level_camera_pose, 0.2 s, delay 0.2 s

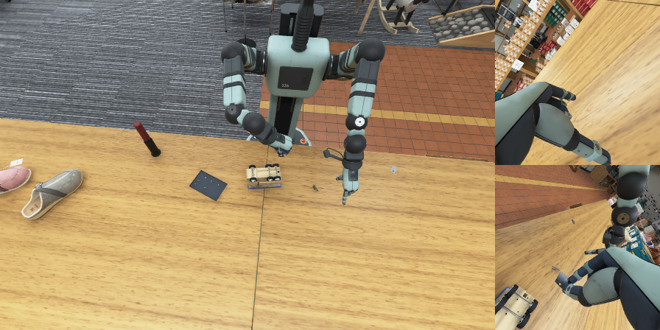R 116 734 468, 3 100 -1, 100 -3 -3, 0, tips 13 32 104, 14 45 105, 5 37 54, -9 36 48. L 350 836 354, 0 100 0, -5 0 100, 61, tips 12 11 103, 13 -89 104, 5 -37 62, -8 -34 55. Base. Camera 983, -1 87 49, 100 1 0
R529683367503600499600497497000t500500500i500500500m500500500r500500500 L587709339500600500495500600061t500500500i500500500m500500500r500500500 B500500500

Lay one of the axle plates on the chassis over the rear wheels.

R529705367503600499600497497000t500506498i501495498r500499501
